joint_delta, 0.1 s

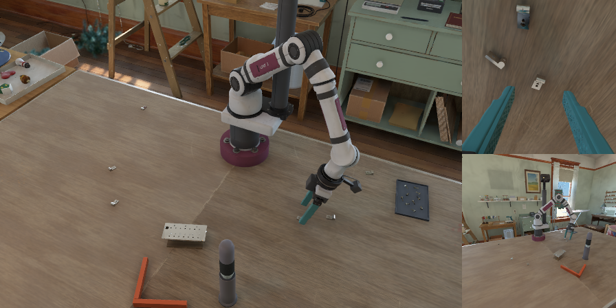R joints -63 43 104 -31 56 135, 203 288 801, 8 -30 -95, 97 26 0, 60. Camera 989 457 1718, -66 -34 -67, -45 89 -1

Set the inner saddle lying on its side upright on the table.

R500497500500503498500
